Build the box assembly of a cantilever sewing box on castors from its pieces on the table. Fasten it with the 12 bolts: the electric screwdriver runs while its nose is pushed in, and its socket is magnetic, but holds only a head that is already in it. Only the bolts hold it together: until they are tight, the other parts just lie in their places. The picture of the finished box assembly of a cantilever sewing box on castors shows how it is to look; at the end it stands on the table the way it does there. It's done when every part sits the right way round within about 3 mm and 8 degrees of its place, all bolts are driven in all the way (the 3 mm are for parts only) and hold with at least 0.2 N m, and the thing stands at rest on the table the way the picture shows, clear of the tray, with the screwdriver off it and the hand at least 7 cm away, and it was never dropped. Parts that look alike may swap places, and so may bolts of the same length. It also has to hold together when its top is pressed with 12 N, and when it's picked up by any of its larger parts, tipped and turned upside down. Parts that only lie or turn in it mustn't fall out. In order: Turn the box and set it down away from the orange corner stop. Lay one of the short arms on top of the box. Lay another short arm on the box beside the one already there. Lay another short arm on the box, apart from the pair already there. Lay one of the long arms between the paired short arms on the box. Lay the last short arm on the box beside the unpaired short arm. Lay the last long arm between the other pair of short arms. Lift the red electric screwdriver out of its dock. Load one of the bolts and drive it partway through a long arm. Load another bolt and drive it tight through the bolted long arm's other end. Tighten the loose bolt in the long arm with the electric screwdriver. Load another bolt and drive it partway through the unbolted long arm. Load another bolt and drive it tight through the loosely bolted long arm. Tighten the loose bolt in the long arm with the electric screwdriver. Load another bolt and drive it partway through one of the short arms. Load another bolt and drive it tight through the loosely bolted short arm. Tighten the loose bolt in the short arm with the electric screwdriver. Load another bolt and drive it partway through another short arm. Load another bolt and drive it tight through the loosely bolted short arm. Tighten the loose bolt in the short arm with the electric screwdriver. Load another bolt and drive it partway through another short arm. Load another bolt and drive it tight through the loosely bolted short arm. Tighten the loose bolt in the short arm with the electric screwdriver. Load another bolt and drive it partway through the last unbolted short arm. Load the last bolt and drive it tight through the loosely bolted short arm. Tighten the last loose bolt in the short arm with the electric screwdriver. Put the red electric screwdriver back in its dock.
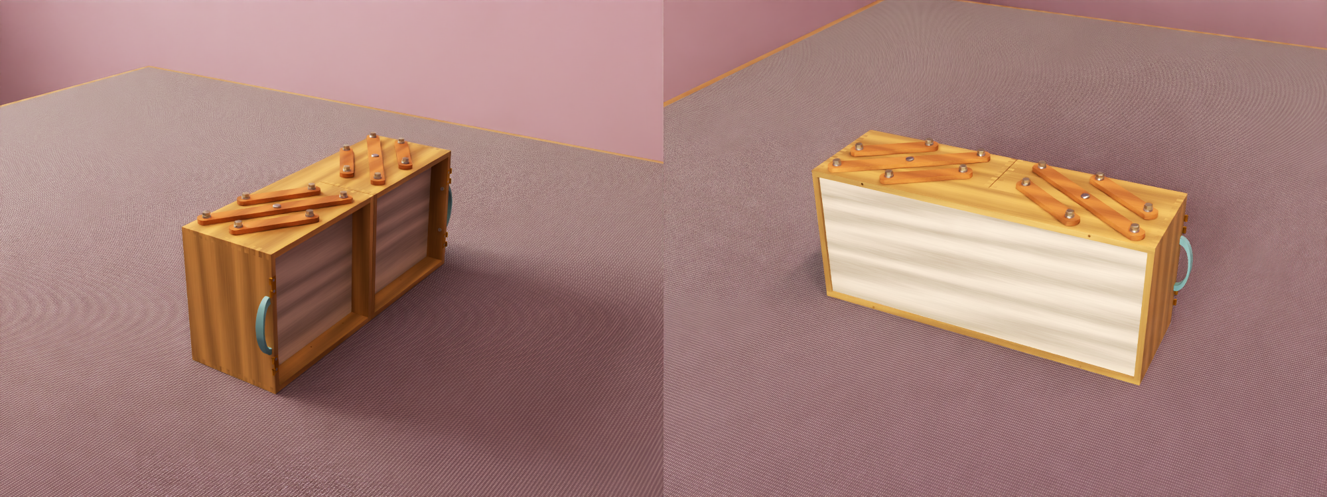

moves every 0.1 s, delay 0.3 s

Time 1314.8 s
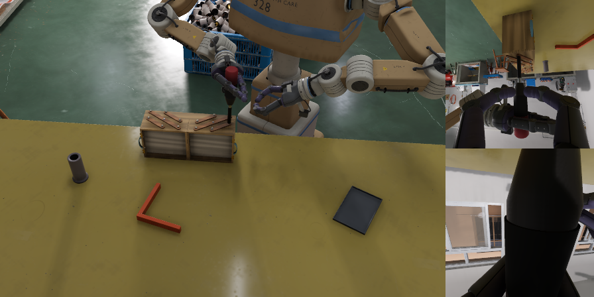C544 R508681486512502401599501512000t500524642i500531657e452681588 L525699500416550520476500403011t500514630i500486631e639662485

Rt515533466i484439478
Rt515533466i484439478
R499499501t515533466i484439478
Rt515533466i484439478
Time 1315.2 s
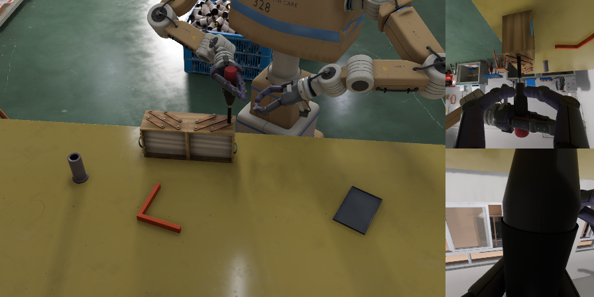C544 R507681486512501401599498512000t500524642i500531657e452681588 L525699500416550520476500403011t500514630i500486631e639662485

Rt515533466i484439478
R500499502t515533466i484439478
Rt515533466i484439478
Rt515533466i484439478
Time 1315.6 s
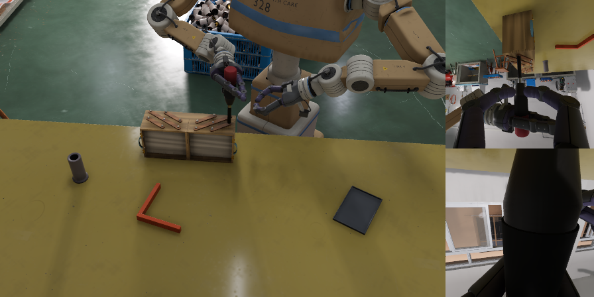C544 R507681486512501401599498512000t500524642i500531657e452681588 L525699500416550520476500403011t500514630i500486631e639662485

Rt515533466i484439478
Rt515533466i484439478
Rt515533466i484439478
Rt515533466i484439478
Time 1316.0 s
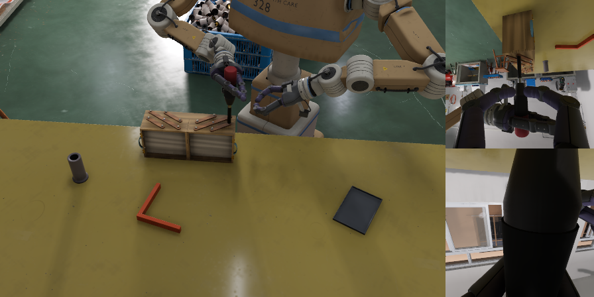C544 R507681486512501401599498512000t500524642i500531657e452681589 L525699500416550520476500403011t500514630i500486631e639662485

Rt515533466i484439478
Rt515533466i484439478
Rt515533466i484439478
Rt515533466i484439478
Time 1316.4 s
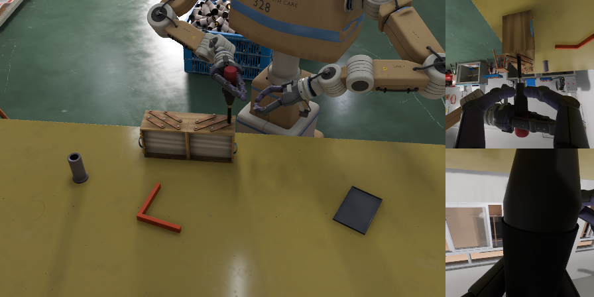C544 R507681486512501401599498512000t500524642i500531657e452681589 L525699500416550520476500403011t500514630i500486631e639662485

Rt515533466i484439478
Rt515533466i484439478
Rt515533466i484439478
Rt515533466i484439478
